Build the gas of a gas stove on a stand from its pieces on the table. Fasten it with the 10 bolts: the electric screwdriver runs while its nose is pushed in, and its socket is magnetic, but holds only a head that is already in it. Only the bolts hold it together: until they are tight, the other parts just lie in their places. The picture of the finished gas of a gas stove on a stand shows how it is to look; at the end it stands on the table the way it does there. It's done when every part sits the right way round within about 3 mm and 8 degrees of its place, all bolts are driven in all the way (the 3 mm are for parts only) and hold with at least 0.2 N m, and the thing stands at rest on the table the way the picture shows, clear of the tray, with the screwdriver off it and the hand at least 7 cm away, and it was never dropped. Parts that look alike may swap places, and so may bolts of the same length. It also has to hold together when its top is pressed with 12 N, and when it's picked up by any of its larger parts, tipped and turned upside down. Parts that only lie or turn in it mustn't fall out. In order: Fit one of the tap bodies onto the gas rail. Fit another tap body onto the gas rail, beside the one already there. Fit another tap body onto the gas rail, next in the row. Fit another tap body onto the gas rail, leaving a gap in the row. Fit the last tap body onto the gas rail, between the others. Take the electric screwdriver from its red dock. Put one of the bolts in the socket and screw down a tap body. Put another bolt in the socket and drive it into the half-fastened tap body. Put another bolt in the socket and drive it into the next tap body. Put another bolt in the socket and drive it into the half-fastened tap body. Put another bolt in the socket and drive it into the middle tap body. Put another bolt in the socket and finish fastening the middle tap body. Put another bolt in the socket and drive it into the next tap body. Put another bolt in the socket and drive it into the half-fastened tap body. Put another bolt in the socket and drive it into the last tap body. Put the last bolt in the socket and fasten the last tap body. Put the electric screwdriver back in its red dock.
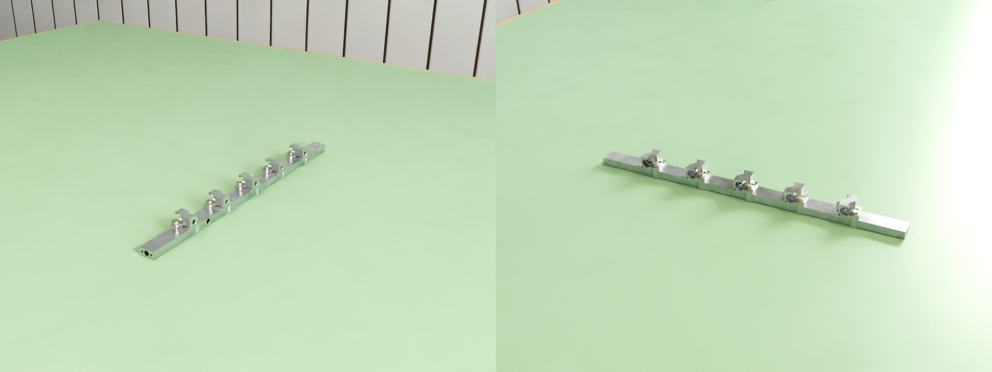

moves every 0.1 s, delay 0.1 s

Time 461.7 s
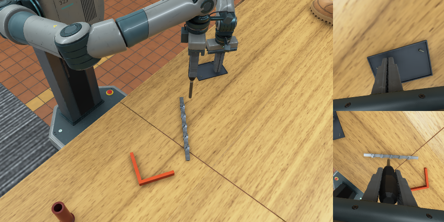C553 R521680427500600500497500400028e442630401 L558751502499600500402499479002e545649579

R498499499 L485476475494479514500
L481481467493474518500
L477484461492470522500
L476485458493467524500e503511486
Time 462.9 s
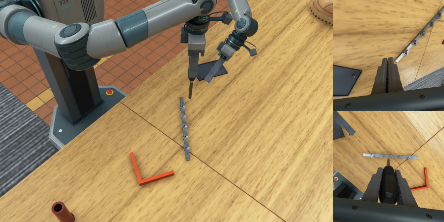C553 R521681427500600500497500400028e442631400 L542735468448578466473447420002e547657567

L478482455507476536500
L479481456508478537500
L478483456509480537500
L478483456511482538500
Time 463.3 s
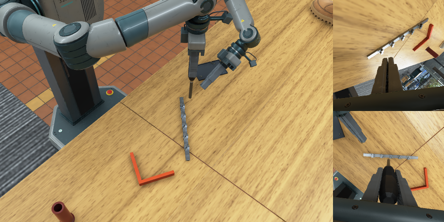C553 R521680427500600500497500400028e442629400 L536730454433558455515450414002e547664559

L480482456512484539500
L481482457512487538500
L481481458511489536500
L481482463510492532500
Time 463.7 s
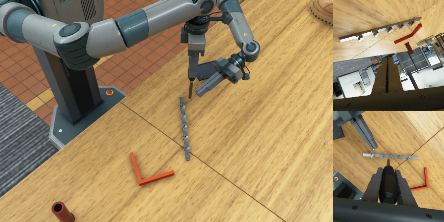C553 R521681427500600500497500400028e442629400 L530726441422534447546473415002e546673548

L482483469508494526500
L485486477506496518500
L487489485
L490492491
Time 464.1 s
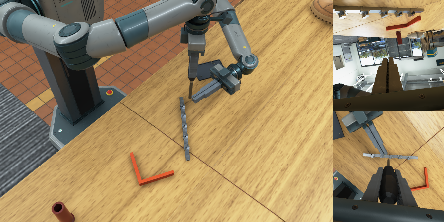C553 R521681427500600500497500400028e442629400 L525721430419515443557497418002e543680540

L494495496500499502500
hold
L498498500
hold
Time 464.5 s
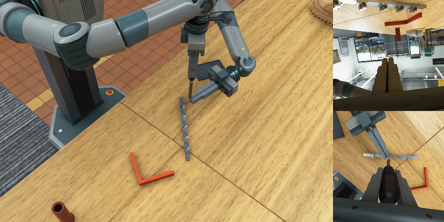C553 R521681427500600500497500400028e442629400 L523719428419512443558500418002e543680539

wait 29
L497499499
L495498497
L494497496
L494495497
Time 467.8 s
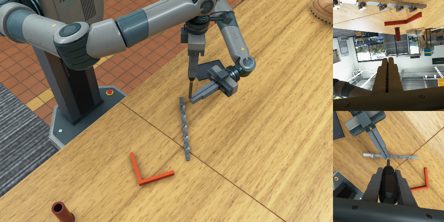C553 R521681427500600500497500400028e442629400 L523719428419512442558500419002e543681539

L496495498
L497495500
hold
hold
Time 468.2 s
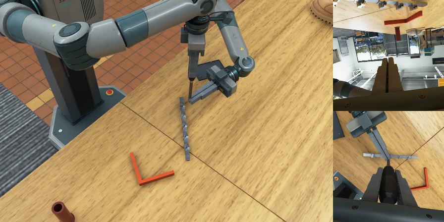C553 R521681427500600500497500400028e442629400 L521718427419512442558500419002e543680539

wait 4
R498499501
R497500501
R497501501
R497501501
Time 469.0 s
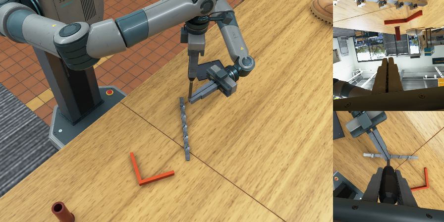C553 R521681427500600500498500400028e442629400 L521718427419512442558500419002e543680539

R499501500
R500501499
R500501500
R499501502 L499497500500500500500
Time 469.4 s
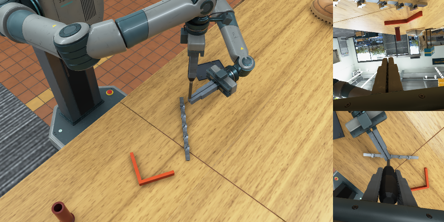C553 R521681427500600500497500400028e442630400 L521718427419513442558500419002e543680539

R499500502
R500499501
L498497499
R499500502500499500500
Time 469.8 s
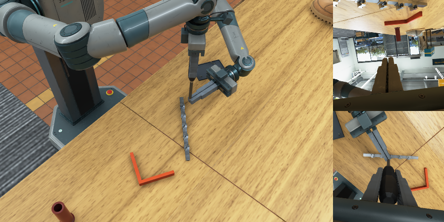C553 R522681427500600500497500400028e442630400 L522718427419513442558501419002e543680539

R498500501500492499500
R498500500500485499500 L498498500500500500500
R498499500501478500500
R499499500501475500500
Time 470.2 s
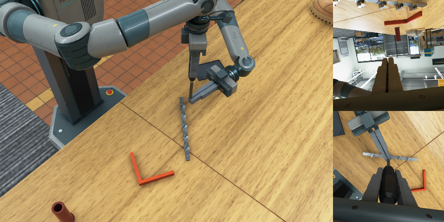C553 R522681427500600499506499400028e442630400 L522718427419513442558501419002e543680539

R499500501501473500500
R498500502500473500500
R497499501501472499500
R497499500501472500500
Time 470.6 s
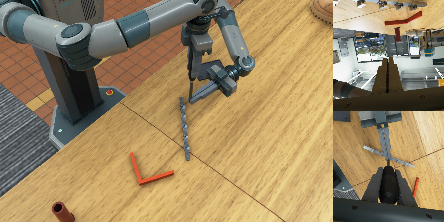C553 R522681427500600499533500406028e443630400 L522718427419513443558501419002e543679539

R498499499501472500500
R499499499501473500500
R500499500501473500500
R500499501501473500500
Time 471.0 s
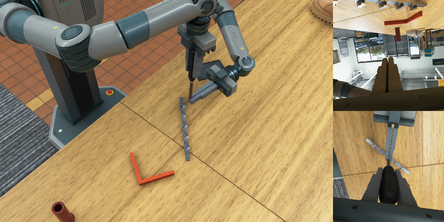C553 R522681427500600500559500419028e443631400 L522718427419513443558501419002e543679539

R499499502500473500500
R498499502500473500500
R498499501501473499500
R498499500501473499500
